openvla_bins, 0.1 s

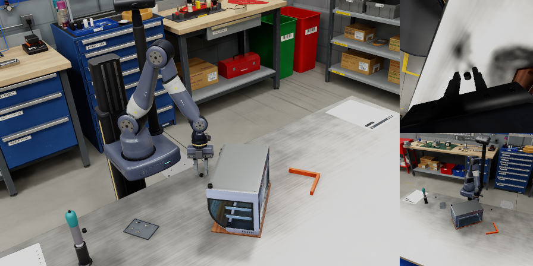R 7 174 1850, 5 96 26, 99 -2 -14, 31. Base. Camera 1088, -9 -86 -50

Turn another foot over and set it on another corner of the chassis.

127 128 128 128 129 129 78 128 128 128
